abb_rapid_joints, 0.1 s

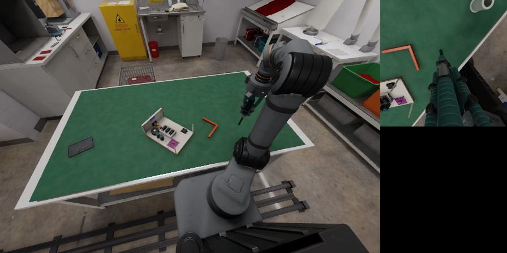R joints 48 -19 6 106 -23 81 -37, 424 -260 259, 0 0 -100, -27 -96 0, 30. Torso joints 706. Base. Camera 13 152 772, 58 -13 -80, -22 -98 0
MoveAbsJ [48.0,-19.0,5.7,105.5,-23.3,80.9,-36.7], vmax, fine, tool0;
g_MoveTo 29.9;
Set_torso [706.4];
Set_base [0.0,0.0,0.0];

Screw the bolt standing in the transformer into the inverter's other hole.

MoveAbsJ [42.6,-20.5,3.0,108.7,-23.0,80.2,-29.7], vmax, fine, tool0;
g_MoveTo 0.0;
